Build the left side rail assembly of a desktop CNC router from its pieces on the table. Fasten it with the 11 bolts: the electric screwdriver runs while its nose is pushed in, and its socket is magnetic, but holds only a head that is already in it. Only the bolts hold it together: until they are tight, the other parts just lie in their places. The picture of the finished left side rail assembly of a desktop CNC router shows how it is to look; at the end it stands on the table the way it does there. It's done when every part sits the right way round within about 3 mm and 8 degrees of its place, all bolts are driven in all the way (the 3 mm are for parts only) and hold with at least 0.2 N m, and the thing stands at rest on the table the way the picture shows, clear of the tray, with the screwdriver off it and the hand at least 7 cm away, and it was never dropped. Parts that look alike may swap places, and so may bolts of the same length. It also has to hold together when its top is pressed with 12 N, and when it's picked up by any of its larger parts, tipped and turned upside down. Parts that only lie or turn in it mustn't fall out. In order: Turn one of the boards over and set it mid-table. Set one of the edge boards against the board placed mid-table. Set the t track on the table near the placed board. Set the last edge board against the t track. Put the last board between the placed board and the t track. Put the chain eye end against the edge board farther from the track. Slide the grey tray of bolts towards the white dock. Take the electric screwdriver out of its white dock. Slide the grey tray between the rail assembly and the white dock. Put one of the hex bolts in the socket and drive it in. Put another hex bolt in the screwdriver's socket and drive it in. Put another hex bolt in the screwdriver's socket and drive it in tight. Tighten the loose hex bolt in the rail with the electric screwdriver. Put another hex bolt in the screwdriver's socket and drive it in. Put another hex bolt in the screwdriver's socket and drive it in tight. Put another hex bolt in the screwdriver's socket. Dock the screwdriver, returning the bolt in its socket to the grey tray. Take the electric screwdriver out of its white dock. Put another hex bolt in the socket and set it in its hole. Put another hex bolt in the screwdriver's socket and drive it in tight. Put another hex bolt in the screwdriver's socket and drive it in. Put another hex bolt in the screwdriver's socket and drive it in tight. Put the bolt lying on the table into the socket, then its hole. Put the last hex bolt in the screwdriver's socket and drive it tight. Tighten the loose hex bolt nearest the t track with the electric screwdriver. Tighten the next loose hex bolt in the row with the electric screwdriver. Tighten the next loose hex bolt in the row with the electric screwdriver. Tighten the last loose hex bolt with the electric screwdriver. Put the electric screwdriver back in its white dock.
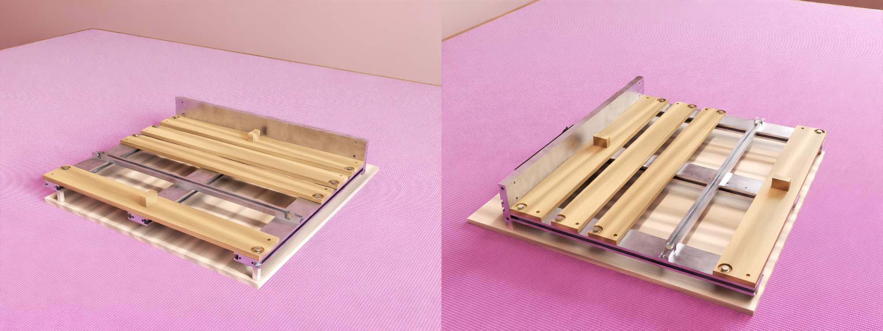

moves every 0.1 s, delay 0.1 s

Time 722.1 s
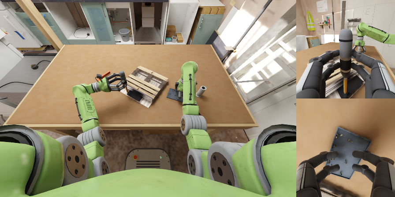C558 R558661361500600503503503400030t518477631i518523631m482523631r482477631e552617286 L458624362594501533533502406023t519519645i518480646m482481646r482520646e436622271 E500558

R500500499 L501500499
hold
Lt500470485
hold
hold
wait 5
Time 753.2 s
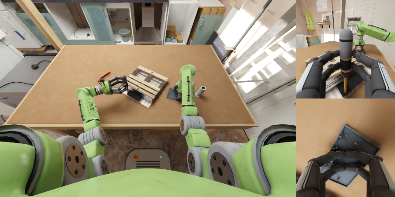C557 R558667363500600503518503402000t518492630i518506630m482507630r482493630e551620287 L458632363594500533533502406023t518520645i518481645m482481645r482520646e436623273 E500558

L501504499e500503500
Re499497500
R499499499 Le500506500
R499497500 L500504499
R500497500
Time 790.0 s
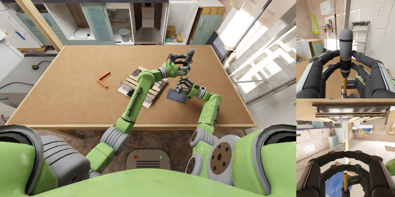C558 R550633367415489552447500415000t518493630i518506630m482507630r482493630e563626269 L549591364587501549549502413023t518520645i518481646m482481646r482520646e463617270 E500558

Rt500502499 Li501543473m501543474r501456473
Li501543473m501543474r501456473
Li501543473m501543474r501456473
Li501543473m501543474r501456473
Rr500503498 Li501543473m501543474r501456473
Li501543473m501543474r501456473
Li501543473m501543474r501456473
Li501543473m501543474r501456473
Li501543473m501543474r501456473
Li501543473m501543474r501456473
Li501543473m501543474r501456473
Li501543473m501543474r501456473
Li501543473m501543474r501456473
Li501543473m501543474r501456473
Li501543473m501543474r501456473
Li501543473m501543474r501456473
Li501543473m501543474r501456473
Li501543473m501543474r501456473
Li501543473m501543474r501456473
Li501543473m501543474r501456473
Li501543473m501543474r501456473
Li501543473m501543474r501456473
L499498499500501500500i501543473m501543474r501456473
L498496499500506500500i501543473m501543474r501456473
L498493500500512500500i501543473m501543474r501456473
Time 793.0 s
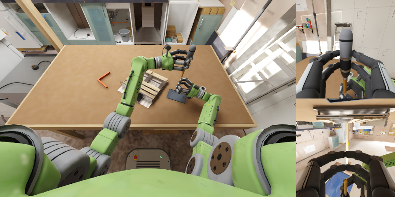C558 R550633366415490552447499415000t518493630i518506630m482507630r482493630e563626269 L549586365599500515515501401023t518520645i518481646m482481646r482520646e464611285 E500558

Li501543473m501543474r501456473
Li501543473m501543474r501456473
Li501543473m501543474r501457473
Li501543473m501543474r501457473
Li501543473m501543474r501457473
Li501543473m501543474r501456473
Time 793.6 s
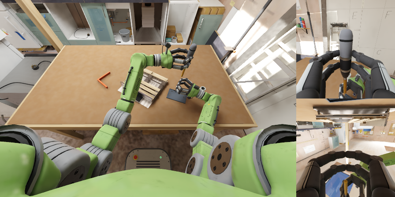C558 R550633366415489552447500415000t518493630i518506630m482507630r482493630e563626269 L549585365600501510510501400023t518520645i518481646m482481646r482520646e465609289 E500558

R499497499t500503498i500495497m500495497r500506497 Li501543473m501543474r501457473
R498493499t500504498i500494497m500494497 Li501543473m501543474r501457473
R498489498m500494496r500506496 Li501543473m501543474r501457473
R499485497 Li501543473m501543474r501457473
R499485497 Li501543473m501543474r501457473
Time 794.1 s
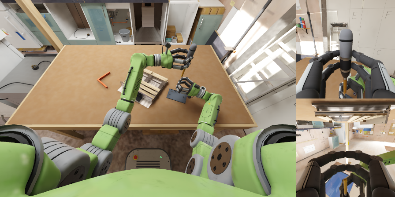C558 R549630366415490552447500415000t518494630i518506630m482507630r482493630e563626269 L549585365600501510510501400023t518520645i518481646m482481646r482520646e465609289 E500558

R499488498 Li501543473m501543474r501457473
R499493499 Li501543473m501543474r501457473
Li501543473m501543474r501457473
Li501543473m501543474r501457473
Li501543473m501543474r501457474
Li501543473m501543474r501457474
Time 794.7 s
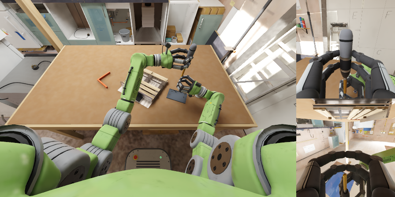C558 R549626366415489552447500415000t518494630i518506630m482507630r482493630e563625268 L549585365600501510510501400023t518520645i518481646m482481646r482520646e465609289 E500558

Li501543473m501543474r501457474
Li501543473m501543474r501457473
Li501543473m501543474r501457474
Li501543473m501543474r501457474
Li501543473m501543474r501457474
Li501543473m501543474r501457474
Li501543473m501543474r501457474
Li501543473m501543474r501457474
Li501543473m501543474r501457474
Li501543473m501543474r501457474
Li501543473m501543474r501457474
Li501543473m501543474r501457474
Li501543473m501543474r501457474
Li501543473m501543474r501457474
Li501543473m501543474r501457474
Li501543473m501543474r501457474
Li501543473m501543474r501457474
Li501543473m501543474r501457474
Li501543473m501543474r501457474
Li501543473m501543474r501457474
L498498498i501543473m501543474r501457474
L497497497i501543473m501543474r501457474
L497497498i501543473m501543474r501457474
Li501543473m501543474r501457474
Li501543473m501543474r501457474
Li501543473m501543474r501457474
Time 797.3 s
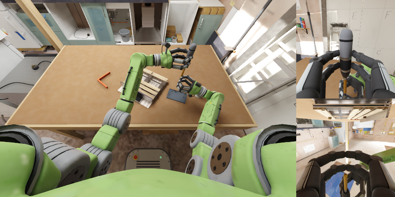C558 R549626366415489552447500415000t518494630i518506630m482507630r482493630e563625268 L549585365600501510510501400023t518520645i518481646m482481646r482520646e465609289 E500558

Li501543473m501543474r501457474
Li501543473m501543474r501457474
Li501543473m501543474r501457474
Li501543473m501543474r501457474
Li501543473m501543474r501457474
Li501543473m501543474r501457474
Li501543473m501543474r501457474
Li501543473m501543474r501457474
Li501543473m501543473r501457474
Li501543473m501543473r501457474
Li501543473m501543474r501457474
Li501543473m501543474r501457474
Li501543473m501543473r501457474
Li501543473m501543473r501457474
Li501543473m501543473r501457474
Li501543473m501543474r501457474
Li501543473m501543474r501457474
Li501543473m501543473r501457474
Li501543473m501543473r501457474
Li501543473m501543473r501457474
Li501543473m501543473r501457474
Li501543473m501543473r501457474
Li501543472m501543473r501457474
Li501543472m501543473r501457474
Li501543473m501543473r501457474
Li501543473m501543473r501457474
L498501498i501543473m501543473r501457474
L498504497i501543473m501543473r501457474
L499507498i501543473m501543473r501457474
L499509498i501543473m501543473r501457474
L499508498i501543473m501543473r501457474
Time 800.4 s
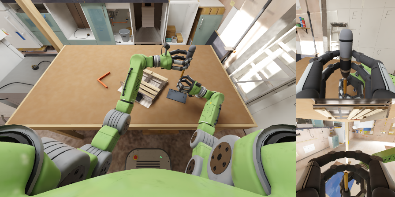C558 R549626366415489552447500415000t518494630i518506630m482507630r482493630e563625268 L549587365600501510510501400023t518520645i518481646m482481646r482520646e464610289 E500558

L499505498i501543473m501543473r501457474
L499504499i501543473m501543473r501457474
L499505499i501543473m501543473r501457474
L499505498i501543473m501543473r501457474
L499506498i501543472m501543473r501457474
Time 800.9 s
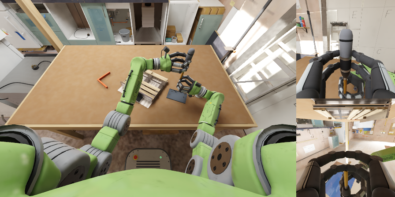C558 R549626366415490552447499415000t518494630i518506630m482507630r482493630e563625268 L549590365600500510510501400023t518520645i518481646m482481646r482520646e464612288 E500558

R500496499 L499506498i501543473m501543473r501457474
L499505499i501543473m501543473r501457474
Li501543473m501543473r501457474
L498504500i501543472m501543473r501457474
L497504499i501543472m501543473r501457474
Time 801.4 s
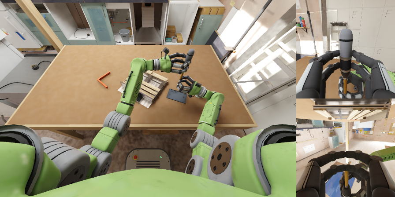C558 R550627366415489552447499415000t518494630i518506630m482507630r482493630e563625268 L549591364600500510510501401023t519520645i518481646m482481645r482520646e464612287 E500558

Li501543473m501543474r501457475
Rr500506497 L499503498i501543473m501543473r501457474
L500503498i501543473m501543473r501457474
L500503498i501543473m501543473r501457474
Li501543473m501543473r501457474
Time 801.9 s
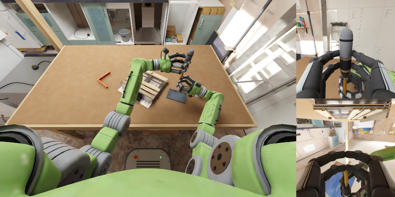C558 R550626366415489552447500415000t518494630i518506630m482507630r482493629e563625268 L549591364600500510510502401023t519520645i518481645m482481646r482520646e464612287 E500558

L500503499i501543473m501543474r501457475
Li501543473m501543474r501457475
L499502499i501543473m501543474r501457475
L499501499i501543473m501543474r501457475
L499499499i501543473m501543473r501457474
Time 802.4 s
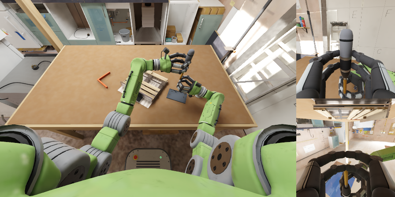C558 R550626366415489552447500415000t518494630i518506630m482507630r482493630e563625268 L549591364600500510510502401023t519520645i518481645m482481646r482520646e464612287 E500558

L499498499i501543473m501543473r501457474
Li501543473m501543474r501457475
L499499498i501543473m501543474r501457475
Li501543473m501543474r501457475
Li501543473m501543473r501457474
Li501543473m501543473r501457474
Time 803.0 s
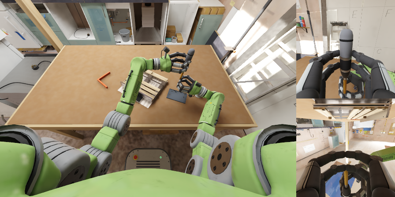C558 R550626366415489552447500415000t518494630i518506630m482507630r482494630e563625268 L549591364600501510510502401023t518520645i518481645m482481646r482520646e464612288 E500558

Li501543473m501543474r501457475
Li501543473m501543474r501457475
Rt500503498i500495497m500495497r500505497 Li501543473m501543474r501457475
Rm500495498r500505498 L499499499i501543473m501543474r501457475
R499500499t500502499i500496498m500496498r500504498 Li501543473m501543474r501457475
R500501499 Li501543473m501543474r501457475
R500504499i500497498 Li501543473m501543474r501457475
R500508499m500497498 Li501543473m501543473r501457474
R499513498r500503498 Li501543473m501543473r501457474
R498515498t500502499 Li501543473m501543473r501457474
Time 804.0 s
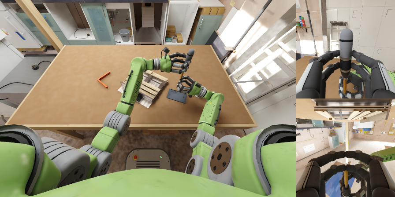C558 R550628366415489552447500415000t518494630i518506630m482507630r482493630e563626269 L549591365600501510510501400023t518520645i518481645m482481646r482520646e464612288 E500558

R499511498i500496498m500497499r500503499 Li501543473m501543473r501457474
Li501543473m501543473r501457474
R499500499 Li501543473m501543473r501457474
Li501543473m501543473r501457474
Li501543473m501543473r501457474
Li501543473m501543473r501457474
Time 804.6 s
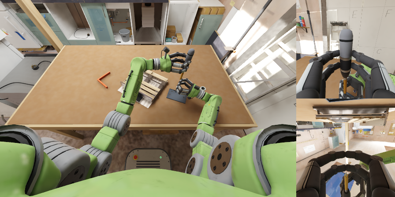C558 R550633366415489552447500415000t518494630i518506630m482506630r482495630e563627269 L549591365600500510510501400023t518520645i518481645m482481646r482520646e464612288 E500558

Li501543473m501543473r501457474
Li501543473m501543473r501457474
Li501543473m501543473r501457474
Li501543473m501543473r501457474
Li501543473m501543473r501457474
Li501543473m501543473r501457474
Li501543473m501543473r501457474
Li501543473m501543474r501457475
Li501543473m501543474r501457475
Li501543473m501543473r501457474
Li501543473m501543473r501457474
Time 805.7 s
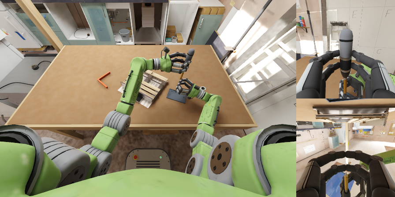C558 R550633366415489552447500415000t518494630i518506630m482506630r482495630e563627269 L549591365600500510510501400023t518520645i518481645m482481646r482520646e464612288 E500558

Li501543473m501543473r501457474
Li501543473m501543473r501457474
Li501543473m501543473r501457474
Li501543473m501543473r501457474
Li501543473m501543473r501457474
Li501543473m501543473r501457474
Li501543473m501543473r501457474
Li501543473m501543473r501457474
Li501543473m501543473r501457474
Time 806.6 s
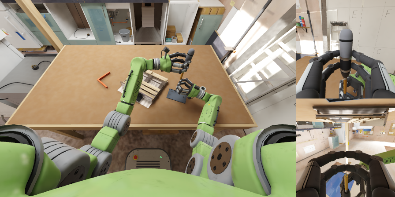C558 R550633366415489552447500415000t518494630i518506630m482506630r482495630e563627269 L549591365600500510510501400023t518520645i518481645m482481646r482520646e464612288 E500558

Li501543473m501543473r501457474
Li501543473m501543473r501457474
Li501543473m501543474r501457475
Li501543473m501543474r501457475
R500499498 L497500498i501543473m501543473r501457474
R503499496 L492502496i501543473m501543473r501457474
R507499494499500500500 L485506494i501543473m501543473r501457474
R511500491496500500500 L474511492501499500500i501543473m501543473r501457474
R511501491489500500500i500497499m500498499r500502499 L464517490i501543473m501543473r501457474
